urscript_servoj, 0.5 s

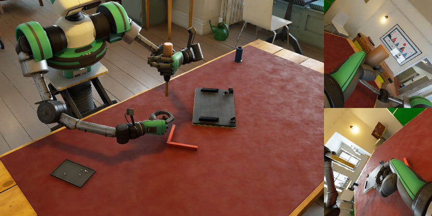R joints 46 10 -38 66 114 -49 9, 559 114 890, -42 91 1, 91 42 -9, 0, tips 18 39 106, 19 51 108, 6 44 70, -10 41 62, -22 39 57. L joints 56 31 -21 87 126 -70 30, 518 67 1135, -58 -81 3, -81 58 -5, 0, tips 14 -48 121, 23 -43 123, 5 -46 123, -9 -34 65, -21 -36 65. Torso joints 205. Base. Camera 1409 -653 1720, -62 54 -58, 66 75 0
servoj([0.8090, 0.1761, -0.6689, 1.1560, 1.9872, -0.8523, 0.1516]) # right
rq_move(255) # right
set_thumb([0.018, 0.039, 0.106]) # right
set_index([0.019, 0.051, 0.108]) # right
set_middle([0.006, 0.044, 0.070]) # right
set_ring([-0.010, 0.041, 0.062]) # right
set_little([-0.022, 0.039, 0.057]) # right
servoj([0.9725, 0.5430, -0.3739, 1.5202, 2.1975, -1.2288, 0.5234]) # left
rq_move(255) # left
set_thumb([0.014, -0.048, 0.121]) # left
set_index([0.023, -0.043, 0.123]) # left
set_middle([0.005, -0.046, 0.123]) # left
set_ring([-0.009, -0.034, 0.065]) # left
set_little([-0.021, -0.036, 0.065]) # left
set_torso([0.205])
set_base([0.000, 0.000, 0.0000])

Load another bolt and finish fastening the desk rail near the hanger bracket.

servoj([0.8075, 0.1746, -0.6679, 1.1520, 1.9888, -0.8539, 0.1471]) # right
rq_move(254) # right
set_thumb([0.018, 0.040, 0.105]) # right
set_index([0.019, 0.050, 0.107]) # right
set_little([-0.021, 0.039, 0.058]) # right
servoj([0.9053, 0.5069, -0.3844, 1.4092, 2.2510, -1.3617, 0.3311]) # left
set_thumb([0.009, -0.063, 0.114]) # left
set_index([0.018, -0.032, 0.117]) # left
set_middle([0.005, -0.034, 0.115]) # left
set_ring([-0.009, -0.037, 0.060]) # left
set_little([-0.021, -0.039, 0.059]) # left
set_torso([0.206])
set_base([0.000, 0.000, 0.0002])
